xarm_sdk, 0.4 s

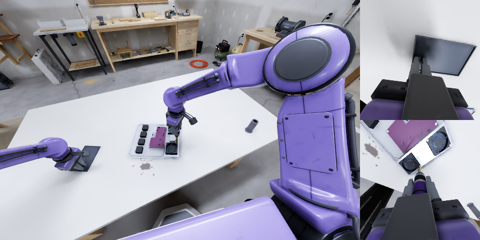R 482 -83 166, 1 0 -100, 77 -63 1, 32. L 467 439 21, 2 7 -100, 96 -29 0, 9. Base. Camera 124 -17 659, 64 -15 -75, -22 -97 0
right.set_servo_cartesian([482.2, -82.7, 166.0, 179.6, -0.1, 50.6])
right.set_gripper_position(291)
left.set_servo_cartesian([467.5, 438.9, 21.0, -179.9, -3.9, 73.1])
left.set_gripper_position(83)
base.move(0.0, 0.0, 0.0)

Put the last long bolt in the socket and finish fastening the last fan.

right.set_servo_cartesian([482.4, -82.6, 160.9, 179.8, -0.1, 50.6])
right.set_gripper_position(1)
left.set_servo_cartesian([468.3, 439.8, 14.8, -179.8, -3.9, 73.1])
left.set_gripper_position(87)
